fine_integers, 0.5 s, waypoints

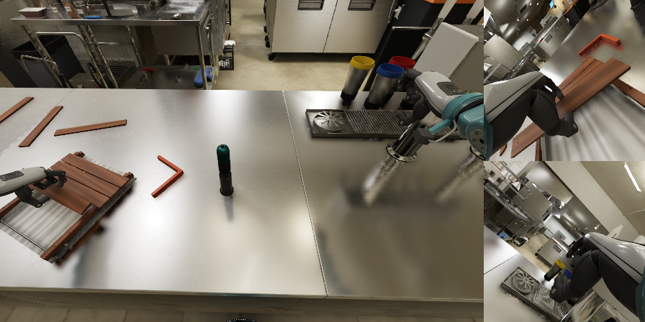R 589 -380 316, 64 0 -77, 77 0 64, 30, tips 16 16 107, 16 78 108, 6 44 74. L 491 556 72, 15 -7 -99, -90 41 -16, 20, tips 17 -22 107, 17 -69 108, 6 -45 63. Base. Head 0 48. Camera 150 0 592, 67 0 -74, 0 -100 0
58884,-37967,31569,18201,18161,6557,3015,1586,1573,10694,1607,7806,10785,598,4371,7426,49059,55560,7193,-16530,25605,-2127,2008,1653,-2188,10717,1698,-6925,10801,608,-4468,6287,0,0,0,-10,8386

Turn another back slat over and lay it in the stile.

58821,-38031,31541,18202,18160,6558,3014,1575,1543,10721,1601,7821,10789,601,4346,7273,49059,55360,6593,-16588,25586,-2186,534,1737,-3136,10423,1912,-5848,10399,608,-4470,6278,-7,1,2,-13,8385
